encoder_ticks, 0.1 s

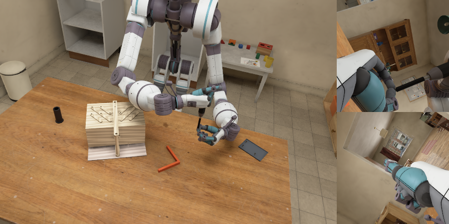R joints 68 -1 -50 76 124 -66 21, 548 343 442, -91 41 8, 41 91 3, 0, tips 85 117 99, 32 46 77, 7 44 71. L joints 15 16 19 97 118 -56 10, 625 313 227, 18 -94 30, -98 -20 -2, 0, tips 24 -50 133, 28 -65 135, 8 -55 83. Torso joints 515. Base. Camera 1587 381 1150, -74 -17 -65, -29 95 8
2818,2034,1485,2918,3459,1294,2286,0,85,117,99,32,46,77,7,44,71,2215,2229,2267,3146,3394,1409,2162,0,24,-50,133,28,-65,135,8,-55,83,515,0,0,2048

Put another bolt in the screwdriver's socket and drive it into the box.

2816,2034,1486,2918,3461,1292,2284,0,84,118,99,32,48,74,7,47,69,2193,2275,2248,3183,3342,1448,2230,0,25,-52,131,29,-62,134,8,-55,83,516,0,0,2048
